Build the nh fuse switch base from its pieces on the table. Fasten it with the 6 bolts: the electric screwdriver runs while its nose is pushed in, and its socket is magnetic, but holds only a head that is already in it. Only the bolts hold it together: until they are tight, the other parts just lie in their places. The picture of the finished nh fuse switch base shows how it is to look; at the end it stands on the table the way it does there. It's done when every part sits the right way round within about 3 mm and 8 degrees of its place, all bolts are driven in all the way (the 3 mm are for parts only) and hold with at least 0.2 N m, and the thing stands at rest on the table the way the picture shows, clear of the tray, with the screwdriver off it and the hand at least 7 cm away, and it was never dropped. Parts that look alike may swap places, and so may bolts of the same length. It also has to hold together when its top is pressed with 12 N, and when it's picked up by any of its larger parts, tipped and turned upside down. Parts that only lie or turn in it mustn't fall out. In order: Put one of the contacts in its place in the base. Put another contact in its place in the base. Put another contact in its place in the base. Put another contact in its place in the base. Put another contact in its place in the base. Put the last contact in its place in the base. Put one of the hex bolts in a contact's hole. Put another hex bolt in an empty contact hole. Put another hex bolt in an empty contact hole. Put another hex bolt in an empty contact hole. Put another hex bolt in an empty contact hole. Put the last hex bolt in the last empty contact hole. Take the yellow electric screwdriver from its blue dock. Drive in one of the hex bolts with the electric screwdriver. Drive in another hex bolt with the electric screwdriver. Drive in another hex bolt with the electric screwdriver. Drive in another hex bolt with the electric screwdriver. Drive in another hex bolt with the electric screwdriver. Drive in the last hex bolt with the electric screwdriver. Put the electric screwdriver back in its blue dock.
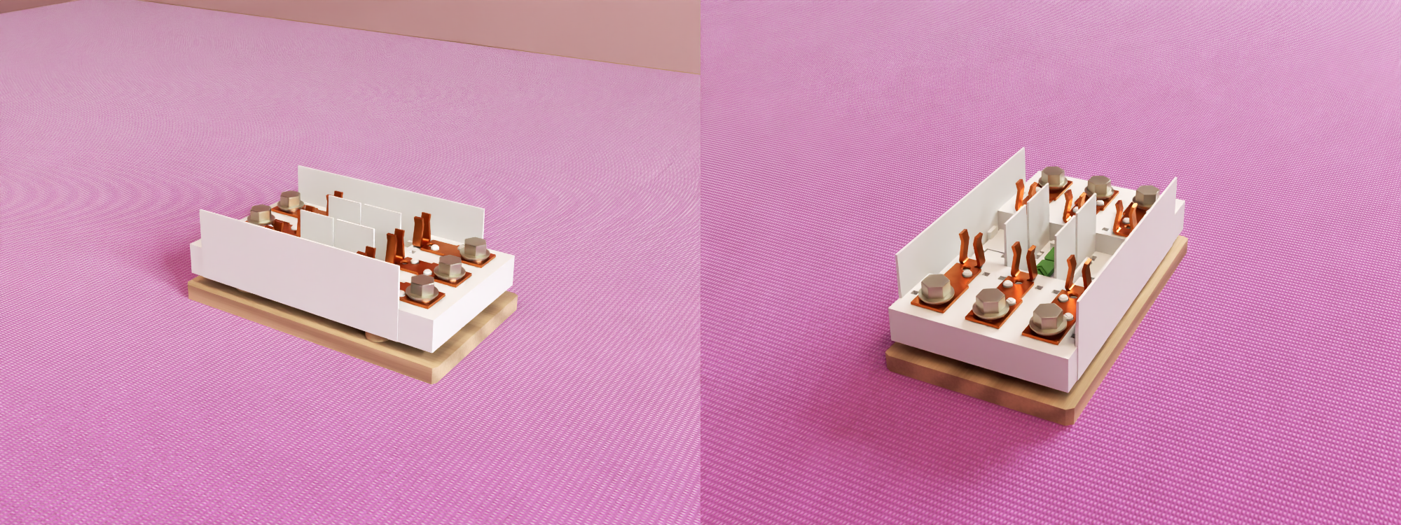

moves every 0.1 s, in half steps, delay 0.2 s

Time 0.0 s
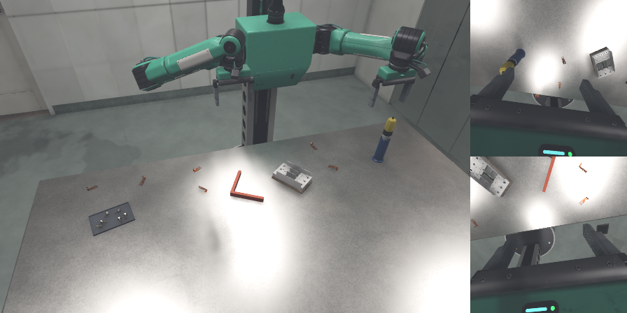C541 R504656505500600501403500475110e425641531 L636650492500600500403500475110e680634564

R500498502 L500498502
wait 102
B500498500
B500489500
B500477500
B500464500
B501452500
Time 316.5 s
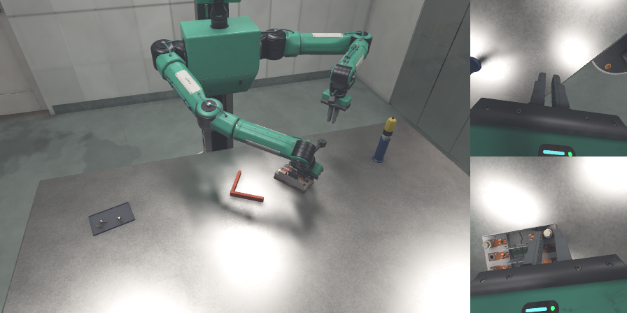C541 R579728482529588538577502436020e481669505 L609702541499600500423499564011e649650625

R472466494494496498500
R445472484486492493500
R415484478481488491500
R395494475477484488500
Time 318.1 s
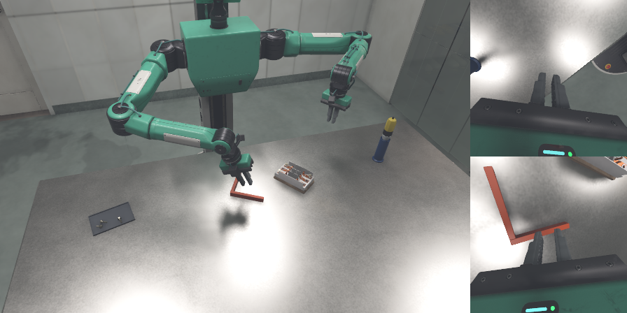C541 R511721464539592496590460482020e398663494 L609702541499600500423499564011e649650625

R396502473472484498500
R396502473472484498500e411490546
R395502475472484500500
R395502475472484500500
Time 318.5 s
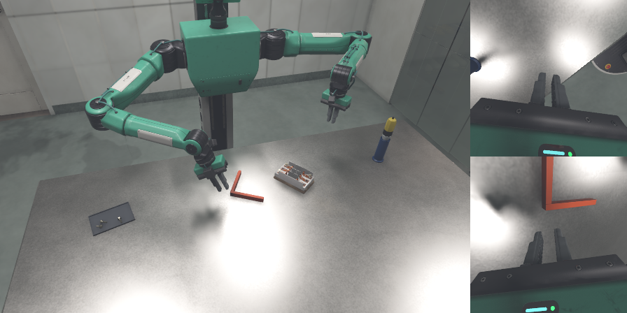C541 R489722458543589482590457502020e377662503 L609702541499600500423499564011e649650625

R395502475472484500500
R395502475472484502500
R394504473470486502500e434488560
R396504473470486504500
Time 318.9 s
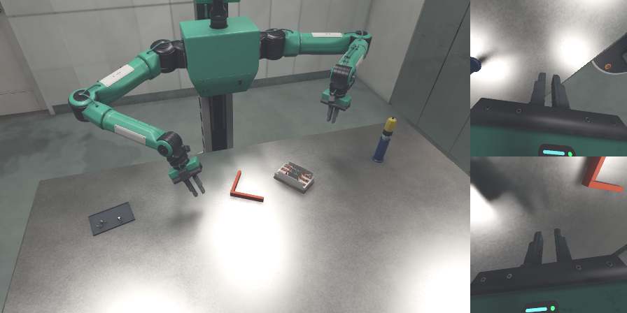C541 R467723453545584469589460521020e360661516 L609702541499600500423499564011e649650625

R397502475472486504500
R397500475472486504500
R395502475470488504500
R393502475470488506500e460484556
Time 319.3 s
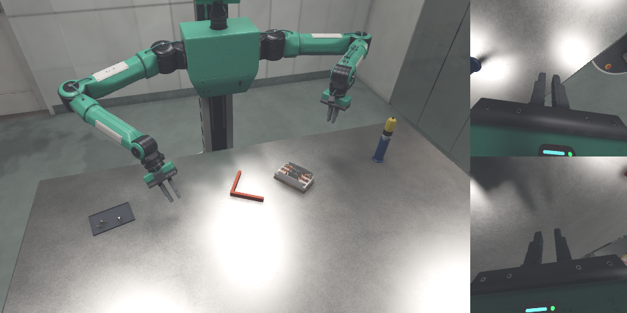C541 R446723447547577457587468538020e348658529 L609702541499600500423499564011e649650625

R393502475472488506500 Le500494496
R394500473470488506500
R396502473470488506500
R399506475471490508500
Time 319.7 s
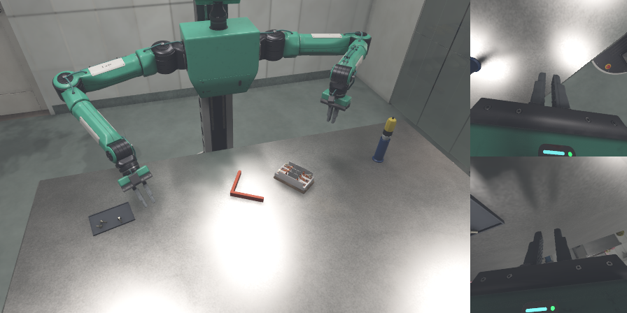C541 R424724441549568446584481551020e341654540 L609702541500600500423499564011e649649625

R409504476473490508500
R431510483478492507500
R458516491486496505500
R484514497
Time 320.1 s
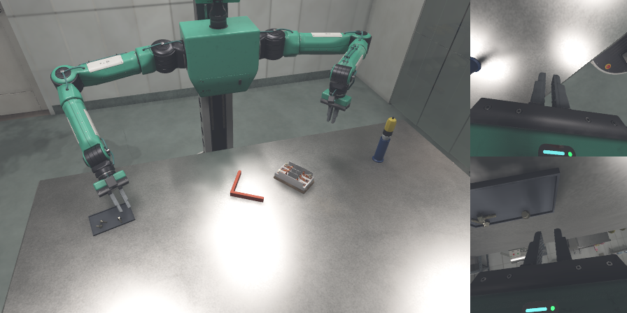C541 R404725436550559437580497560020e337655547 L609702541499600500423499564011e649650625

hold
hold
hold
hold
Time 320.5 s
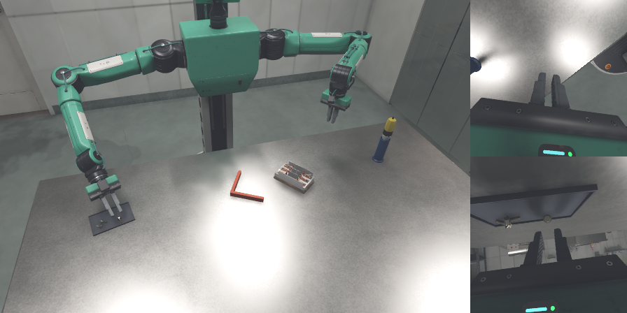C541 R400728435550557435580500561020e337656547 L609702541500600500423499564011e649650625

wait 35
R502502502
R502512500
R504520498
R504524496
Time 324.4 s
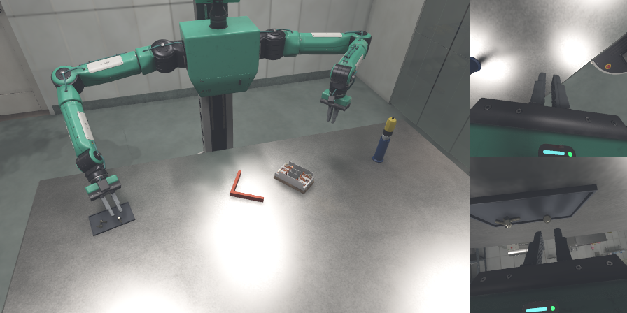C541 R400728435550557435579500561020e337656547 L609702541500600500423499564011e649650625

R504522498
R502516500
R500508502
hold
